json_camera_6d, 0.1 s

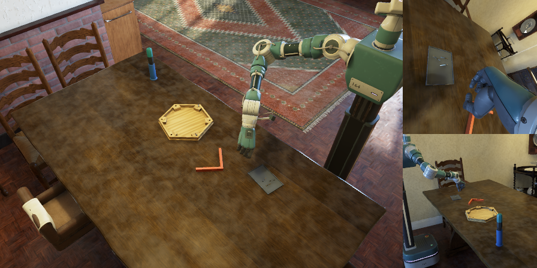R 209 92 1491, -12 67 73, -4 73 -68, 5, tips 17 32 106, 18 61 108, 6 43 74, -10 40 66, -21 39 59. Base. Camera 2011, -2 -69 -72
{"arm": {"position": [0.209, 0.092, 1.491], "rotation": [0.992, 0.113, 0.064, -0.039, 0.734, -0.678], "gripper": 0.005, "thumb": [0.017, 0.032, 0.106], "index": [0.018, 0.061, 0.108], "middle": [0.006, 0.043, 0.074], "ring": [-0.010, 0.040, 0.066], "little": [-0.021, 0.039, 0.059]}, "base": [0.000, 0.000, 0.000]}

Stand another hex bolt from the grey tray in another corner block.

{"arm": {"position": [0.232, 0.137, 1.477], "rotation": [0.997, 0.002, 0.072, 0.048, 0.726, -0.686], "gripper": 0.005, "thumb": [0.017, 0.032, 0.106], "index": [0.018, 0.061, 0.108], "middle": [0.006, 0.043, 0.073], "ring": [-0.010, 0.040, 0.065], "little": [-0.022, 0.040, 0.059]}, "base": [0.000, 0.000, 0.000]}
